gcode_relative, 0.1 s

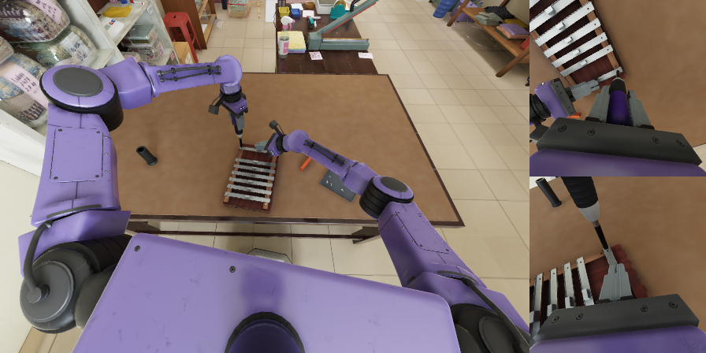R 607 134 56, 21 79 -58, 97 -26 0, 2. L 607 215 180, 2 -1 -100, 58 81 0, 31. Base. Camera 115 13 701, 47 9 -88, 19 -98 0

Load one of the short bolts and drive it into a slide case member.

T1 G91 G1 X-0.3 Y0.2 Z-0.4 A0.0 B0.0 C0.0 S6.0
T2 G91 G1 X0.3 Y0.2 Z-1.3 A0.0 B0.0 C0.0 S20.9
